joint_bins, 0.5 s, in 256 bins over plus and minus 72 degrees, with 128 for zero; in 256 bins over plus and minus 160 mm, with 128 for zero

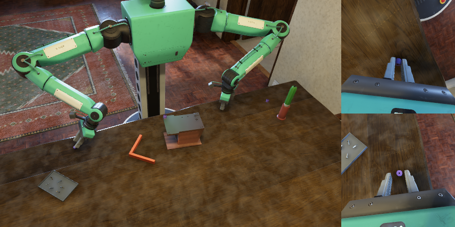R joints 60 81 -95 126 -139 96 -35, 365 -526 46, -1 -62 -79, -100 1 0, 32. L joints 78 65 -113 132 65 -68 123, 361 276 26, -4 -3 -100, -77 64 1, 15. Torso joints 618. Camera 1303 -425 1096, -65 27 -71, 36 93 2

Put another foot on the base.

128 128 128 128 128 128 128 74 120 133 136 99 201 136 63 22 128
